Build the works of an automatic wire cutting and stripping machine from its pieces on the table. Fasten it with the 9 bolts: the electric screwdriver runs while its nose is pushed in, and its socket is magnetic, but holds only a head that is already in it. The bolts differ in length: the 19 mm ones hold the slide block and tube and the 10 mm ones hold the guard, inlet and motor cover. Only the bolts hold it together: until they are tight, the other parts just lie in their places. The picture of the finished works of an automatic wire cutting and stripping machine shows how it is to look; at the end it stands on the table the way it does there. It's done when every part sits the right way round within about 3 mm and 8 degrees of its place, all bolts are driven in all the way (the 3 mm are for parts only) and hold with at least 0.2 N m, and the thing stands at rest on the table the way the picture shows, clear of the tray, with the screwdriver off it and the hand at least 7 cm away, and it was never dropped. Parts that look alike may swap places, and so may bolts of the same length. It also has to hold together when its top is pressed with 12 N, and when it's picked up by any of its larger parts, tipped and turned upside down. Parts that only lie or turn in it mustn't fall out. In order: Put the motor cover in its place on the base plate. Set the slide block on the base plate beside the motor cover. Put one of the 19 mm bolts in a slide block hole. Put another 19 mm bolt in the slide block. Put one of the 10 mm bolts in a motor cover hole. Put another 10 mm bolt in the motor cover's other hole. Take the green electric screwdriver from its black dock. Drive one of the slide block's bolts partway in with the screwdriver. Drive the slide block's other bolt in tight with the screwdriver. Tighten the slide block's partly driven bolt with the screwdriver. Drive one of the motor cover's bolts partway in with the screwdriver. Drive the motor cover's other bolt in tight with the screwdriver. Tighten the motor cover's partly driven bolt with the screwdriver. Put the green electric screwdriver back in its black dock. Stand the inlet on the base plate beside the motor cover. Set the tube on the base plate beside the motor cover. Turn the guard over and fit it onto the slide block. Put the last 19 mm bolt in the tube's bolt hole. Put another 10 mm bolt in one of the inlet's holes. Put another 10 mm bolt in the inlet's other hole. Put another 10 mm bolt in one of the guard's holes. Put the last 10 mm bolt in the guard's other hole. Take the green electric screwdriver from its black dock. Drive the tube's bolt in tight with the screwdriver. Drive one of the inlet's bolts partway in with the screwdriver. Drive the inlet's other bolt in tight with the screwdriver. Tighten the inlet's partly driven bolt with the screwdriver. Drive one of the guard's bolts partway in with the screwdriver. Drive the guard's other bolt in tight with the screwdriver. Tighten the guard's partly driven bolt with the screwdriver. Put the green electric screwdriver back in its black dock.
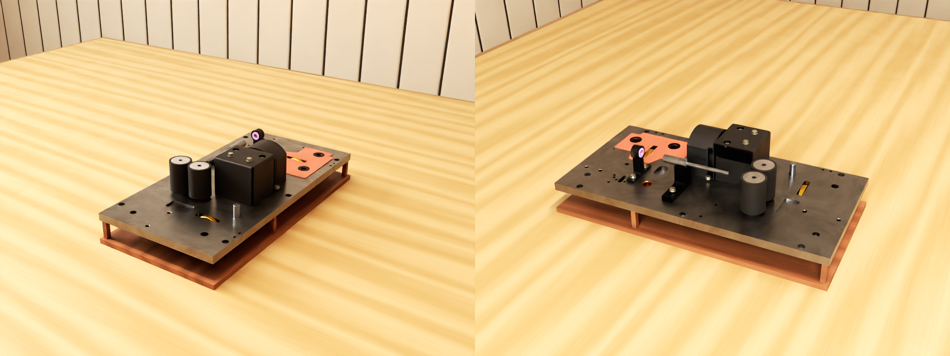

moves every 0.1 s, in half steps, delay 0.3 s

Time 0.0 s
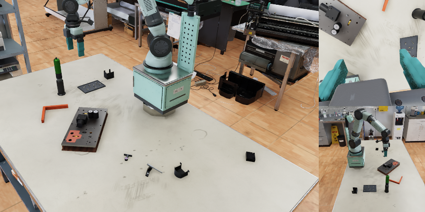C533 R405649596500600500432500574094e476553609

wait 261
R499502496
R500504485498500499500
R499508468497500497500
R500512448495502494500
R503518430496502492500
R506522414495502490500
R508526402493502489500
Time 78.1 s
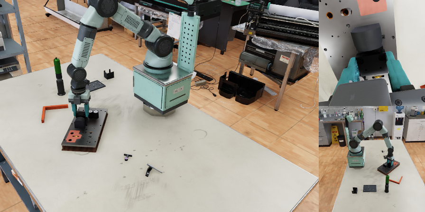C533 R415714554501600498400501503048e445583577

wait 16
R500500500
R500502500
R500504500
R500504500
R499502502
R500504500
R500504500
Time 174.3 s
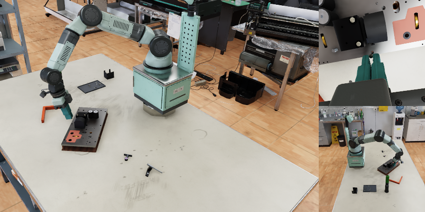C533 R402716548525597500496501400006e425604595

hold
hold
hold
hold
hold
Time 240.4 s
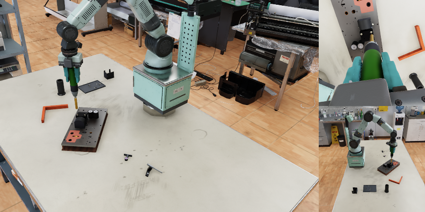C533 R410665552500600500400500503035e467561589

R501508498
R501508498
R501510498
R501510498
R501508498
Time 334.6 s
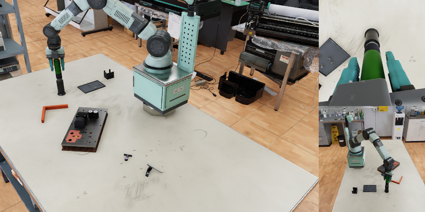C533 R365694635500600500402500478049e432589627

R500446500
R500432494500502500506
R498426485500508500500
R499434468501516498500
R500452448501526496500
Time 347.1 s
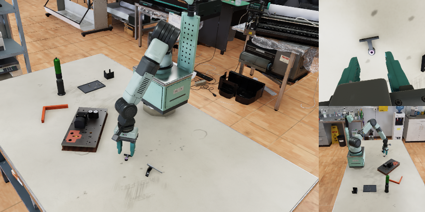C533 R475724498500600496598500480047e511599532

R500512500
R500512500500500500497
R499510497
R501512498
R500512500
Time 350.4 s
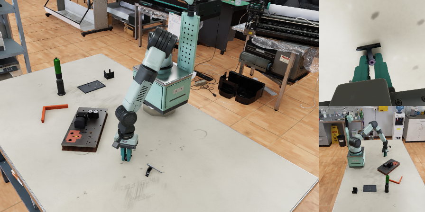C533 R475733498500600496598500480014e509606529

R500462500
R500452500
R501450498
R500462500
R500476500
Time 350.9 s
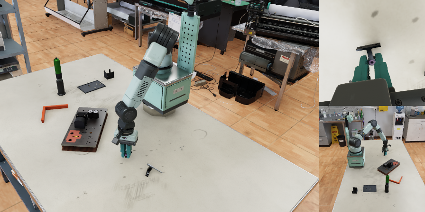C533 R475727498500600496598500480014e510602531

hold
R502498501
R500500500
hold
hold
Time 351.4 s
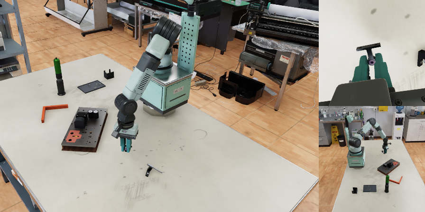C533 R475719498500600496598500480014e513596534

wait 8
R502500501
R507498504500494500500
R518496508500488500500
R533496515498478499500
R545496525497468501500
R557498533497460501500
R566502537498452499500
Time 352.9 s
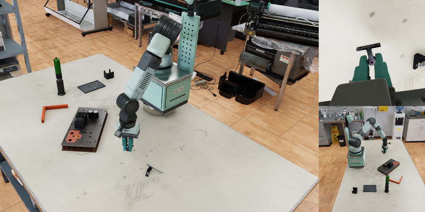C533 R478719499500600496599500486014e513595535

R567508540498450499500
R561516540498454499500
R550528535498460499500
R534534525498472499500
R522538517498482499500
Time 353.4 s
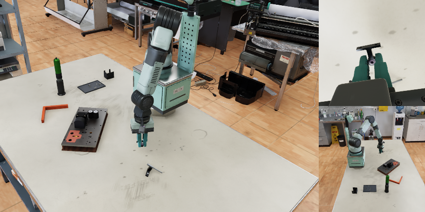C533 R494720508502600494596500527014e513587539

R512536508500492500500
R506530502500496500500
R502524501
R500514500
R500508500
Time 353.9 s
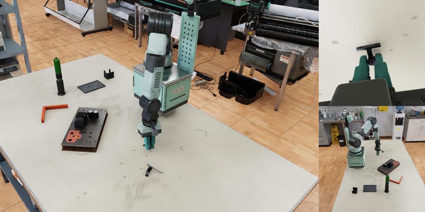C533 R501729513503600493589501545014e506590537

hold
hold
hold
hold
hold
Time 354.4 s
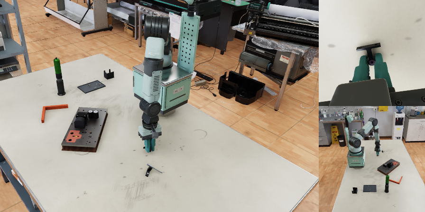C533 R501732513503600493589501545014e503593535

hold
R500502500
R500504500
R500506500
R500506500
R501506498
R501506498
R500500500
hold
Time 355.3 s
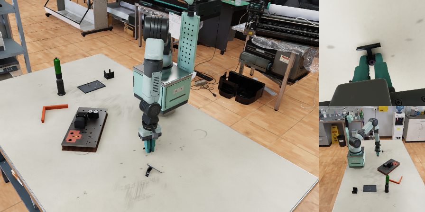C533 R501733513503600493589501545014e503594535

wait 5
R500500500500500500514
R501500498500500500509
hold
R500500500
hold
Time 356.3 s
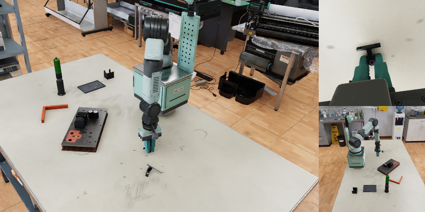C533 R501733513503600493589501545014e503595535

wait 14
R500498500
R500496500
R499488502500500500505
R499476502
R499464502
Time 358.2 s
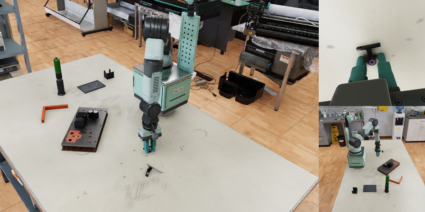C533 R501733513503600493589501545023e503594535

R501454503502496501500
R500452500503490503500
R501460498505478504500
R501470496509468505504
R502482494513458506500
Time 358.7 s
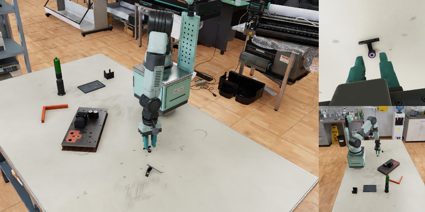C533 R501725513503600493589501546028e508588539

R504490493515452505500
R503496490517450505500
R503498490518448503500
R505498491518446502500
R505498491518446502503
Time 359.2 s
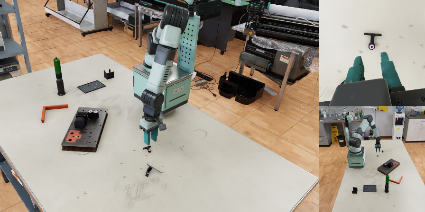C533 R502718512499600502570499572032e521586541

R505498491519448500500
R503498490520448498505
R503498490520448496500
R505498491521448494500
R505498491521450494500
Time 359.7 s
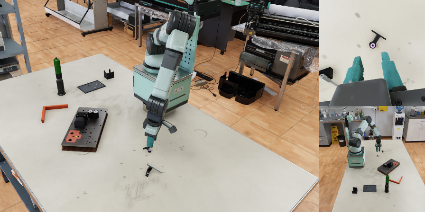C533 R503717510493598517528485595035e527591539

R505498491521450492500
R505498491522452490500
R505500491524450489503
R505500491524452489500
R505498491525452487505
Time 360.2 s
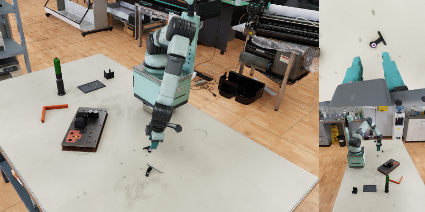C533 R504717507486594531481467592037e527596536

R505498491525452487500
R505500491526454485500
R505500491526456483500
R505500491529456482500
R507500492529456482500
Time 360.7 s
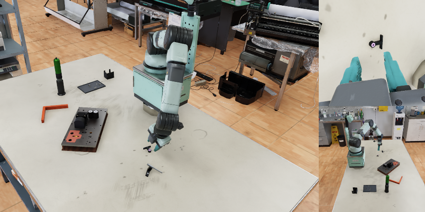C533 R505716505480588543443454568042e524603532

R507500492529458480503
R505502491530458478500
R505502491530460478505
R505502491530460478500
R507502490531460476500
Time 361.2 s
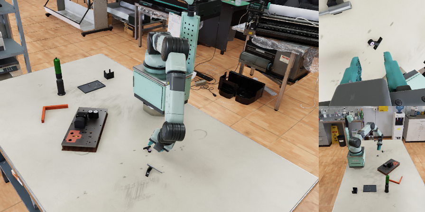C533 R507716502473578556413455520042e522613528

R507502490533462475500
R504502493533464475500
R501506498531468476500
R498512508525474481505
R490522520519482485500
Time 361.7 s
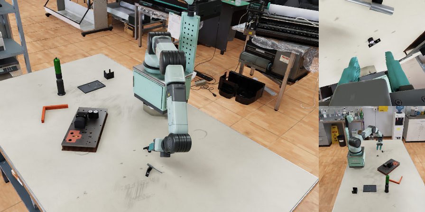C533 R509716500466567566406476476047e520626525

R483526528511488491500
R481528534506494495500
R486524531
R490516520
R493510510
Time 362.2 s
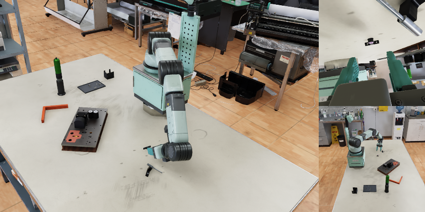C533 R507721503462559571412499453052e519635524

R497504503500500500503
hold
hold
R500500500500500500494
hold
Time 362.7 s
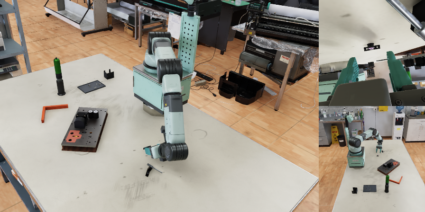C533 R504725508462559571412500453052e518633524

hold
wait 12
R500500500500500500503
hold
R499502502500500500494
R498504506
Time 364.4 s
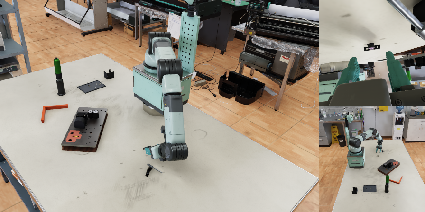C533 R504725508462559571412500453049e518633524

R496506507500500500486
R496504507
R496506507500500500496
R496506507
R496506507500500500496
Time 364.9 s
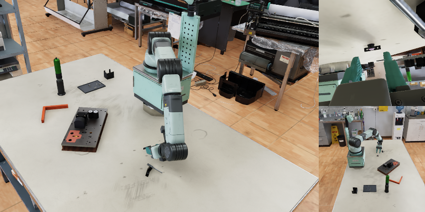C533 R504725509462559571412500452038e518633524

R496506507
R496506507500500500496
R496506507
R496506507
R496506507
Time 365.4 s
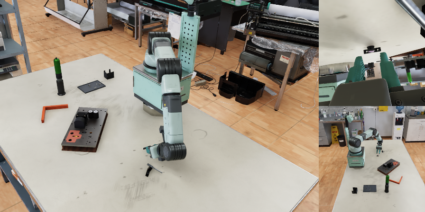C533 R503727511462559571412500452030e517633524

R496506507
R495506509
R495506509500500500503
R496506507
R496506507
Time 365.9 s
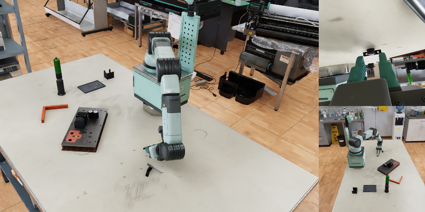C533 R502728513462559571412500452026e517632524

R496506507500500500495
R498504506
hold
hold
hold
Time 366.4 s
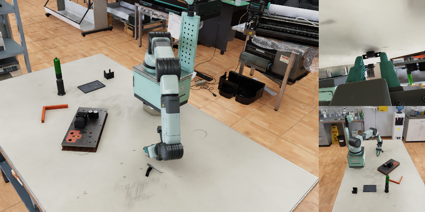C533 R500730515462559571412500452029e516632524

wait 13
R500500500500500500483
hold
hold
hold
hold
hold
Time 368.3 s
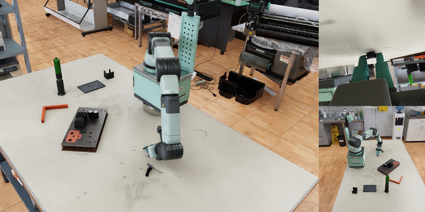C533 R500730515462559571412500452014e516632524

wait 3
R500496500
R500486500
R500470500
R500458500
R498450499
R498452499
R500464500
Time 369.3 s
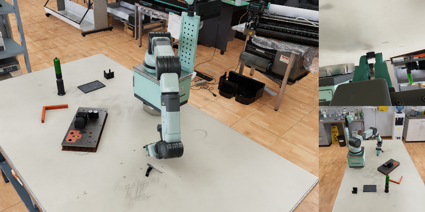C533 R500727515461559571412500452014e516629524

R502478501
hold
hold
hold
hold
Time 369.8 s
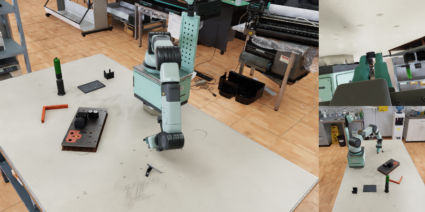C533 R500717515462559571412500452014e516620526

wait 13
R494498498497502497500
R484494499492504493500
R467490498485508489500
R451486495476512484500
R437480495465516478500
R423476497458520474500
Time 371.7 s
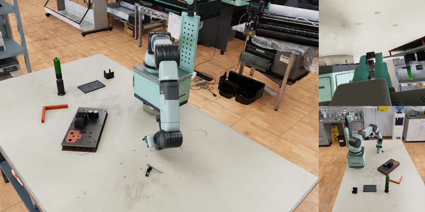C533 R499716515464562570411501454014e514617526

R416476501453522475500
R413478504453522477500
R412480506452522481500
R410484507449520482500
R408488513448520486500
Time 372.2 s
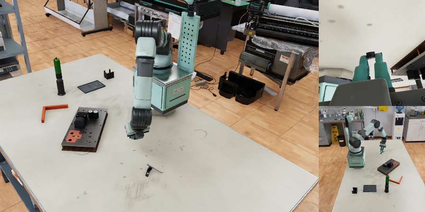C533 R481711514488586549406506467014e493596535

R410490518447520488500
R411494522448520492500
R409498528445522495500
R415502532448520498500
R415502536451518501500
